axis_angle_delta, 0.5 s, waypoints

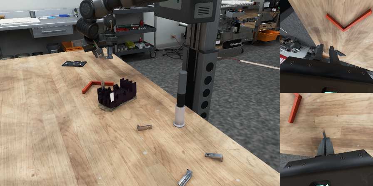R 434 -187 104, 12 17 -98, 21 -97 -14, 4. L 559 16 192, -36 -53 -77, 93 -31 -21, 21. Base. Camera 889 1140 540, -40 -80 -44, -89 45 -1

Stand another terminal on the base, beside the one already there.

right position: 3.6 2.8 4.8; rotation: 0.11 -0.41 0.91 30.5; gripper: 0.0
left position: -3.2 -9.7 1.4; rotation: -0.90 -0.04 -0.42 26.5; gripper: 2.4
